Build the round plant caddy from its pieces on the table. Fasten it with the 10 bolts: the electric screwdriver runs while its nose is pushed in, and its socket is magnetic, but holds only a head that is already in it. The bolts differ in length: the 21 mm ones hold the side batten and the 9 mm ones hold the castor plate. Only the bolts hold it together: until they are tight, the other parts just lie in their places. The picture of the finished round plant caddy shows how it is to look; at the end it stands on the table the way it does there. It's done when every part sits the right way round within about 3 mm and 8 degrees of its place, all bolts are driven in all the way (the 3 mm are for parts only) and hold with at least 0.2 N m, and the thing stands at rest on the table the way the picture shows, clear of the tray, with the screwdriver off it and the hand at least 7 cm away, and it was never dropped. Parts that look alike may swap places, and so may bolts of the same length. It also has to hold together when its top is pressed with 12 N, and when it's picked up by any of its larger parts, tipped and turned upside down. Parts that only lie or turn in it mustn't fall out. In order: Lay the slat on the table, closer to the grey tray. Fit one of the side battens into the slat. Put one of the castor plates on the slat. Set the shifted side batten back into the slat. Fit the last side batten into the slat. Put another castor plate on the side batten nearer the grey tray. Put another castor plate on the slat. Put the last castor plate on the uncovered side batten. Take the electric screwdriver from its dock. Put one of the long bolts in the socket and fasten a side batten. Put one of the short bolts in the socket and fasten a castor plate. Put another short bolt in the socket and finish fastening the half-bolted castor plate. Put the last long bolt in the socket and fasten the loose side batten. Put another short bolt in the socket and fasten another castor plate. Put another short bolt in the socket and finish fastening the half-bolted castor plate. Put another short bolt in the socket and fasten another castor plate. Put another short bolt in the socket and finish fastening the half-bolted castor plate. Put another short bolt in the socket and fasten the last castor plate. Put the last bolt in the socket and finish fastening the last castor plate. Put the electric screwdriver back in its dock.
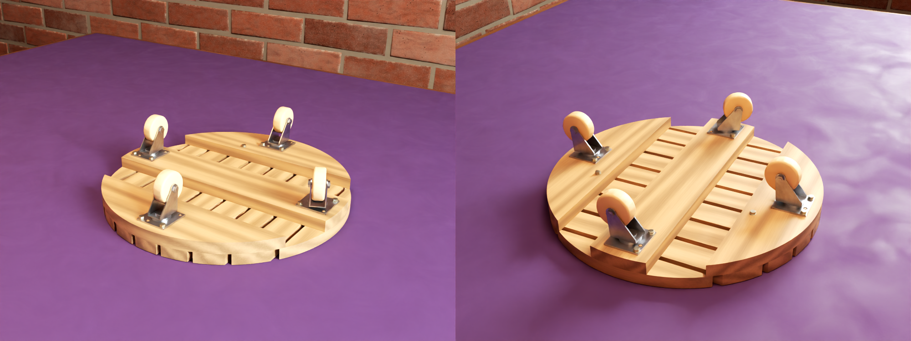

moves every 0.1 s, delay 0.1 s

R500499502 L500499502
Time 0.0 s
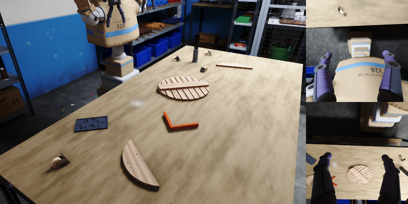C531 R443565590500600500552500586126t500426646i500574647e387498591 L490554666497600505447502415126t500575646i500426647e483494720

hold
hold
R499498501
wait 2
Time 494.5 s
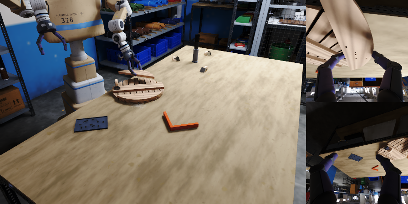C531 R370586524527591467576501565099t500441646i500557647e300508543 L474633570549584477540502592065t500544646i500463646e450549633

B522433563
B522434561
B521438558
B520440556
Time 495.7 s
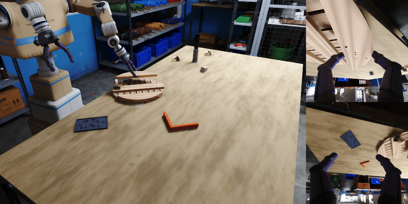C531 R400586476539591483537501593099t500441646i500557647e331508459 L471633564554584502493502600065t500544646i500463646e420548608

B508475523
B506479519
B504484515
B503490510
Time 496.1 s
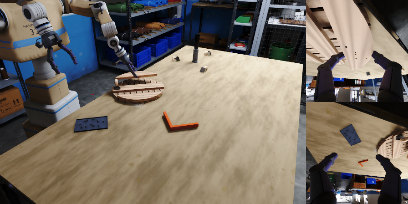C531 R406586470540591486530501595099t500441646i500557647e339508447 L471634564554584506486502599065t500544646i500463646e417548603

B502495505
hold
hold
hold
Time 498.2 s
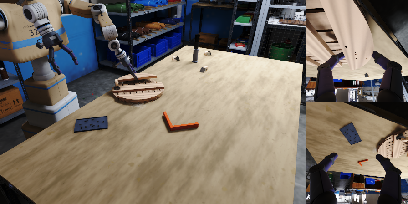C531 R408586469540591486529501596099t500441646i500557647e341508444 L471638565553584507484502599065t500544646i500463646e416551602

L499505502
L499503501499499500500i500542484
hold
L499498501500500500500
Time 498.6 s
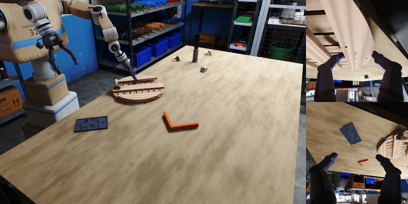C531 R408586469540591486529501596099t500441646i500557647e341508444 L471641565553584507483502599065t500544646i500463646e415553602

hold
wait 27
L498499502
L499500502499499500500
L499501501
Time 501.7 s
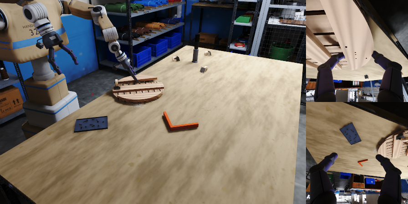C531 R408586469540591486529501596099t500441646i500557647e341508444 L471641565553584507484502599065t500544646i500463646e415553602

L499502501498499500500
L499502501
L499502502
hold
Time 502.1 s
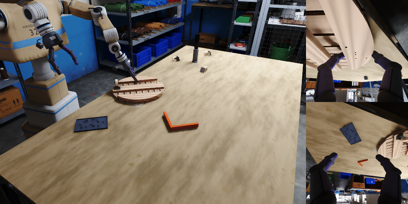C531 R408586469540591486529501596099t500441646i500557647e341508444 L471642565553585506482504598065t500544646i500463646e415555602

L498501501
hold
hold
hold
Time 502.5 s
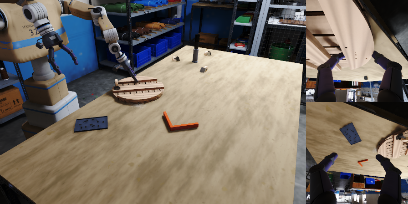C531 R408586469540591486529501596099t500441646i500557647e342508444 L471643565553584506482504598064t500544646i500464646e415555602

hold
hold
hold
hold
L498500502
L498499502
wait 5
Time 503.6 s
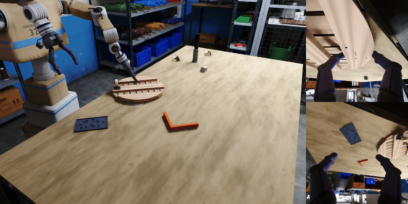C531 R408586469540591486529501596099t500441646i500557647e342508444 L471643565553584506482504598064t500544646i500463646e415555602

hold
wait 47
L499499501500500500500
L499500501500501500500
hold
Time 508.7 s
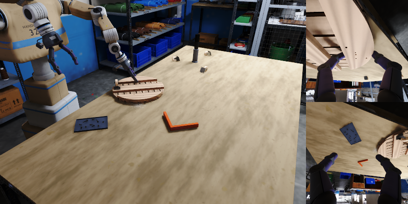C531 R408586469540591486529501596099t500441646i500557647e342508444 L471643565553585506482504598064t500544646i500463646e415555602

L499499501500500500500
hold
hold
hold
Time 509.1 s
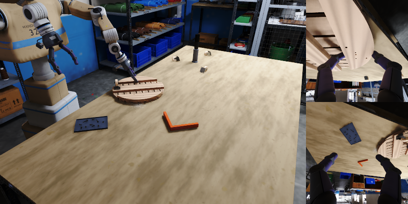C531 R408586469540591486529501596099t500441646i500557647e342508444 L471643565553585507483503598064t500544646i500464646e415555601

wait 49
Lt500478497i500530491
Lt500494500i500509499
Lt500501500i500499500
Lt500503500i500497500
Lt500504500i500494500
Lt500509500i500485500
L500499502t500506500i500488500
Lt500501500i500493500
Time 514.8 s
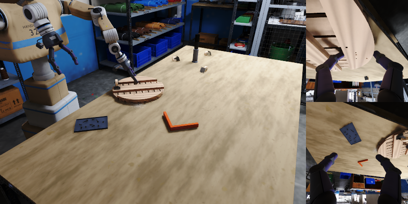C531 R408586469540591486529501596099t500441646i500557647e342508444 L471643565553585506483503598079t500551646i500456646e415555601

hold
hold
Lt500499500
Lt500499500
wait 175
L497497501
L496494501t500502500i500498500
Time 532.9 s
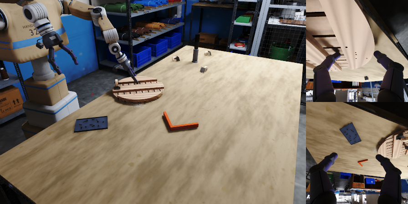C531 R408586469540591486529501596099t500441646i500557647e341508444 L471643565553585506483503598086t500552646i500449646e415555601

L495490501
L493485501t500503500i500497500
L491479503
L490476506500499501500
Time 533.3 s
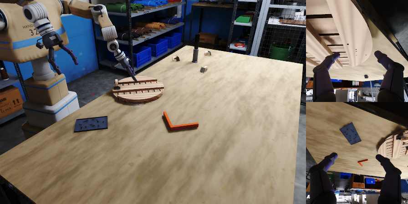C531 R408586469540591486529501596099t500441646i500557647e341508444 L469638565553584506483504598091t500554646i500447646e416552603

L492476513500498501500
L495479521500496501500t500498500i500502500
L498484531499494502500e508486524
L499489539499493502500t500495500i500505500
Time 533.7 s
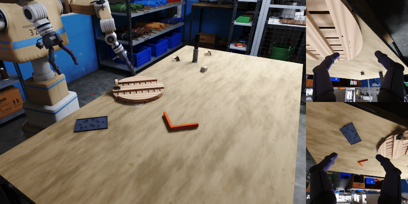C531 R408586469540591487529501596099t500441646i500557647e341508444 L466629571552585508479504598090t500554646i500447646e419546610

L501494546499492502500t500493500i500509500e508490534
L503499551499491503500t500485500i500522500
L505498552499491503500t500477498i500533496
L505497552499491502500t500475496i500535492
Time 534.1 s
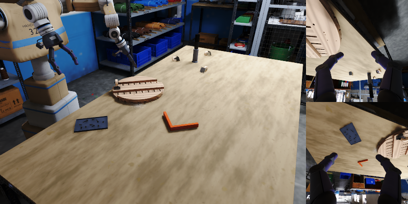C531 R408586469540591486529501596099t500441646i500557647e342508444 L467627591548587512467505594063t500541646i500462647e423541625

L504498553499491502500t500505500i500490500
L504498554499491502500t500507502i500485504
L505499553500491502500t500512502i500480504e495496534
Re501503501 L505499552500491502500t500500501i500496501
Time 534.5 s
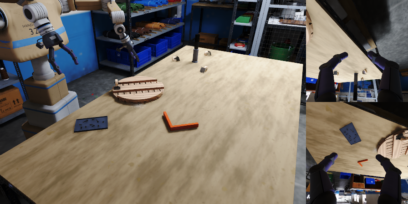C531 R408586470540591486529501596099t500441646i500557647e342508444 L469627615544588517454505589053t500536646i500467646e422541644

L504499550499491502500t500499500e492499530
Re499505502 L502499552500491502500t500495500i500504500
L504496552500491501500t500494499i500509499e490498527
L503499553500491501500t500486497i500521495
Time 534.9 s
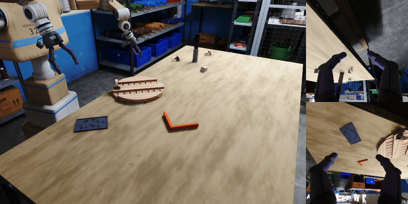C531 R408587470540591486529501596099t500441646i500557647e342508444 L471628638538590522443504582052t500534646i500466647e418540659

L504496552500491501500t500478494i500532490
L502500553500491502500t500478493i500530489
L504498551500491501500t500507503i500488504
L504497550501491500500t500514505i500479508
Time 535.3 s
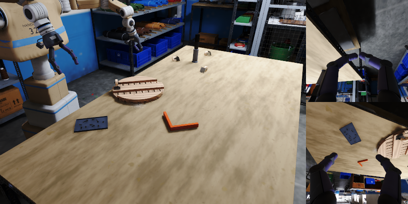C531 R408586470540591486529502596099t500441646i500557647e342507444 L473627661533591526432504573000t500511640i500497638e413540670

L503496549501491500500t500515504i500478507
L501497547501491500500t500505501
L501497540501492500500
L501496532501494500500
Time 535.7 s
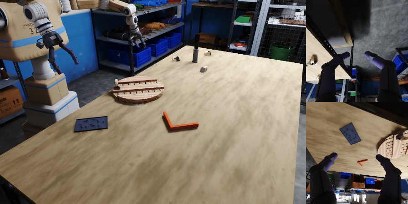C531 R408586470540591486529502596099t500441646i500557647e342507444 L474627683528591531423503563038t500528646i500473646e409541676

L500496521501496500500
L499497513
L499497506500499500500
L498498502500499500500
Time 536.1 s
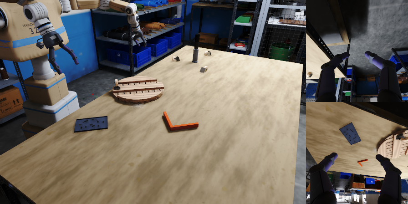C531 R408586470540591486529502596099t500441646i500557647e342507444 L474626691526591532420502559039t500528646i500473646e409541676

hold
L499498499
hold
hold
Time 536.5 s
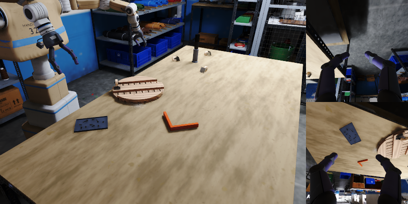C531 R408586470540591486529502596099t500441646i500557647e342507444 L475626692526591532419502559039t500528646i500473646e409541676

hold
B501503498
B502509495
B504517490
B506524486
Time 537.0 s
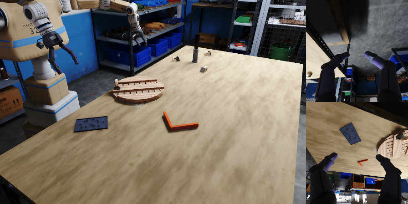C531 R408586470540591486530501595099t500441646i500557647e342507446 L476625692526591533420502559039t500528646i500473646e411541677

B507532481
B509539477
B512546473
L499499501 B513552470
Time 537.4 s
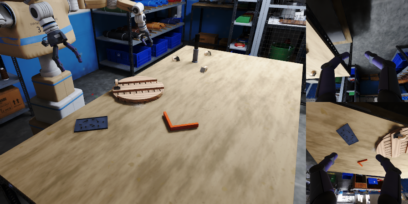C531 R409586478539591484535501594099t500441646i500557647e342507457 L490626695528591531423502564039t500528646i500473646e424542684

B514556467
B515560465
B517565462
B517565462
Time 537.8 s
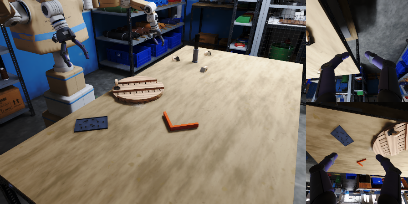C531 R414586491537591480544501590099t500441646i500557647e345507477 L516625699531591528430502571039t500528646i500473646e449541694

B518568460
B517567461
B517567461
B517566462
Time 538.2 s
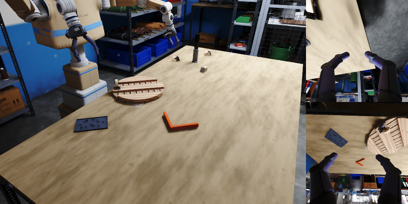C531 R421586506535591476555502584099t500441646i500557647e351507500 L547626700534591524439502579039t500528646i500473646e480541704

B516563463
B515559465
B514556467
B513550471
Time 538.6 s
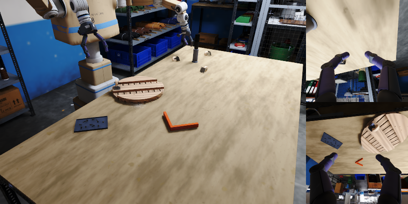C531 R429586519532591472564502577099t500441646i500557647e358507521 L577626698536591520448502586039t500528646i500473646e510541709

B511544474
B509538478
B507531482
B505522487
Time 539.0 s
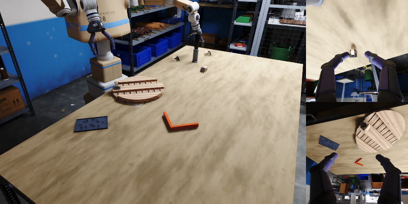C531 R436586528529591469570502571099t500441646i500557647e365508536 L597626694538591517455502589039t500528646i500473646e532541711

B504515491
B502507496
hold
hold
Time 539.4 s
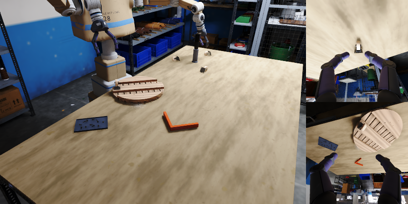C531 R438586531528591469572502569099t500441646i500557647e368508541 L605626693538591516458502591039t500528646i500473646e539541711

hold
hold
hold
hold
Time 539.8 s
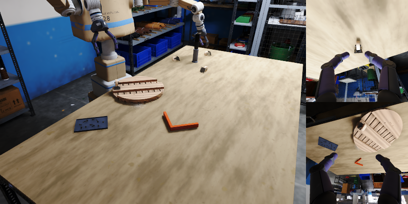C531 R438586531528591469572502570099t500441646i500557647e368507541 L604626693538591516458502591039t500528646i500473646e539541711

hold
hold
hold
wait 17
L499500501
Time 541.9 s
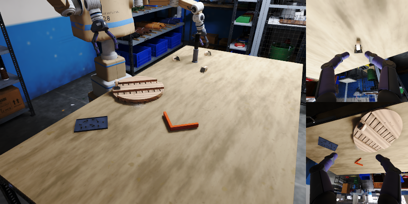C531 R438586531528591469572502570099t500441646i500557647e368507541 L604626693538591516458502591039t500528646i500473646e539541711

L500503502
L502507503
L504511505
L505515505
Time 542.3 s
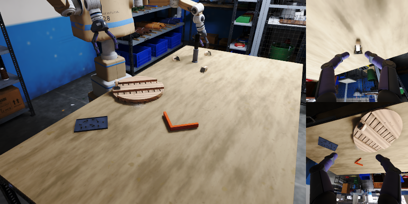C531 R438586531528591469572502570099t500441646i500557647e368507541 L605629694538591516458502591039t500528646i500473646e539543710

L506516504
L506515505500501500500
L506513505
L504510504
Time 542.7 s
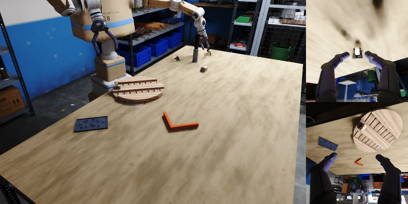C531 R438586531528591469572502570099t500441646i500557647e368507541 L609637696538591516458501591039t500528646i500473646e539548706

L501508502
L500505501
L500502501
hold
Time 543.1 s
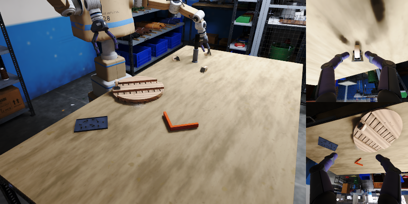C531 R438586531528591469572502570099t500441646i500557647e368507541 L610640697538591516458502591039t500528646i500473646e539552702

hold
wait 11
Lt500495500i500504500
hold
Lt500495500i500505500
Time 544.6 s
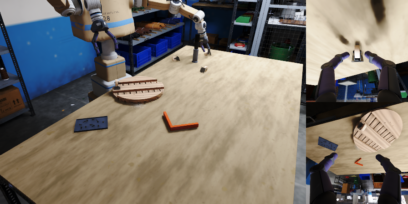C531 R438586531528591469572502570099t500441646i500557647e368507541 L610641697538591516458502591037t500527646i500473646e539552701

Lt500495500i500504500
Lt500495500i500504500
Lt500495500i500504500
Lt500495500i500504500
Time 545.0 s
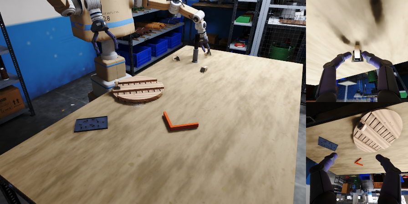C531 R438586531528591469572502570099t500441646i500557647e368507541 L610641697538591516458502591025t500520646i500479646e539552701

Lt500495500i500504500
Lt500495500i500504500
Lt500495500i500504500
Lt500495500i500504500
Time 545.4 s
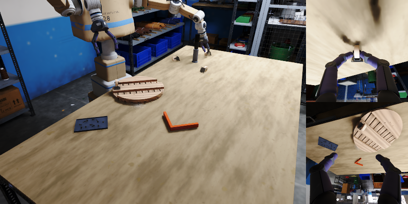C531 R438586531528591469572502570099t500441646i500557647e368507541 L610641697538591516458502591014t500514646i500483646e539552701

Lt500499500i500501500
Lt500492496i500514494
Lt500484491i500525487
Lt500479488i500531482
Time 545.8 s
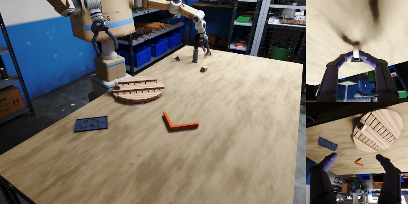C531 R438586531528591469572502570099t500441646i500557647e368507541 L610641697538591516458502591010t500511646i500485646e539552701

Li500530484
Li500530484
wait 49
Lt500481490
hold
Rt500501500
R500501501500499500500 L497495501
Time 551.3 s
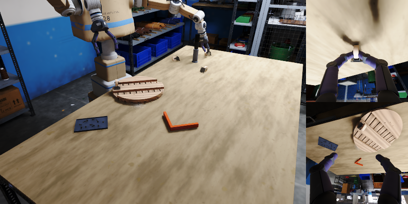C531 R438586531528591469572502570099t500441646i500557647e368507541 L610641697538591516458502591007t500510645i500486645e539552701

R504503502500497499500t500503500i500498500 L497492501
R508506504501494498500t500505501i500494501 L498487500
R511510505502491497500t500513501i500481501 L497481499
R517516507502488496500t500519500i500471499 L496474495499500500500
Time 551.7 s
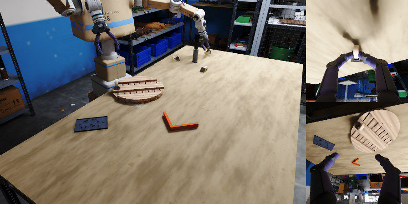C531 R441589533532590472567500574092t500446647i500554647e369509540 L610637697538591516458502591007t500510645i500486645e539551703

R523520508502485496500t500523498i500466495 L496468491498500501500
R526521509502483495500t500497499i500507499 L495465486497499501500
R526521510501482494500t500494500i500514501 L492465481496499502500
R525520512501482493500t500492500i500516501 L490465476495500502500
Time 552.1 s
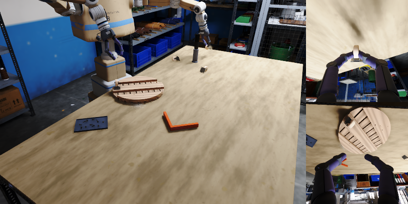C531 R453598537542589483548494587057t500460646i500533647e372516537 L609624691537592512458505591007t500510645i500486645e540543706

R523520513501482492500t500502500i500501500 L490464473495500502500
R522519514501482491500t500504500i500491499e504521495 L490464472494500502500
R520518514500482491500t500512499i500479497 L491465471494500502500
R519517515500482491500t500518496i500471493 L492465471494500502500e497479480
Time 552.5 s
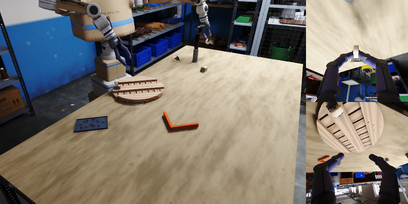C531 R464606543554584497522489597060t500460646i500536646e374526534 L606609679535594504458512590007t500510645i500486645e539536705

R519516514500483491500t500525494i500467489 L492465472494500502500
R517514514499484490500t500499501i500509502 L492464473495500502500e495479477
R516512516499484489500t500494503i500516506 L491465472495500502500
R514511516499484489500t500490503i500520506 L490466471494500502500
